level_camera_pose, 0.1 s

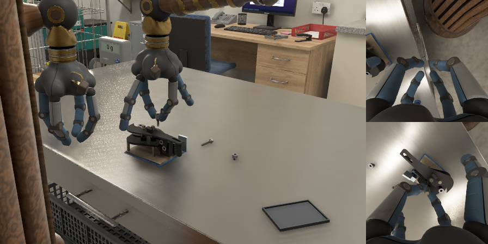R -64 375 988, 0 100 0, -72 -1 69, 11, tips 0 -15 179, 115 0 177, 0 15 179, -127 0 173. L -264 380 858, 0 100 0, -18 0 -98, 29, tips 0 24 179, 24 0 179, 0 -24 179, -23 1 179. Base. Camera 488, 0 37 93, 100 -1 0
R484594497500600500428499569011t500500500i500500500m500500500r500500500 L434595464500600500482500402029t500500500i500500500m500500500r500500500 B500500500

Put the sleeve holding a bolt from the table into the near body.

R484596497498600501428498569000t500506496i501500500m500490495r496500498 L434595464500600500482500402028
